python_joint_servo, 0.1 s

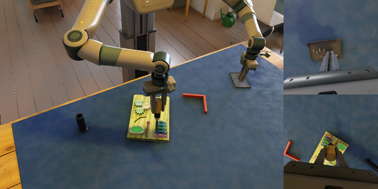R joints 67 45 -80 98 -107 87 64, 608 -273 952, 0 0 -100, -20 -98 0, 34. L joints 30 52 -50 95 58 -82 -85, 517 399 795, -3 -2 -100, 89 -46 -2, 8. Torso joints 847. Base. Camera 1206 -673 1736, -64 34 -69, 47 88 0
right.servo_j([1.174, 0.786, -1.388, 1.718, -1.867, 1.512, 1.120])
right.gripper.move(0.034)
left.servo_j([0.518, 0.903, -0.866, 1.658, 1.009, -1.435, -1.476])
left.gripper.move(0.008)
torso.move(0.847)
base.move(0.000, 0.000, 0.000)

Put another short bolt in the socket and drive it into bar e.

right.servo_j([1.175, 0.786, -1.387, 1.719, -1.866, 1.514, 1.121])
right.gripper.move(0.000)
left.servo_j([0.552, 0.916, -0.918, 1.650, 1.051, -1.422, -1.785])
left.gripper.move(0.009)
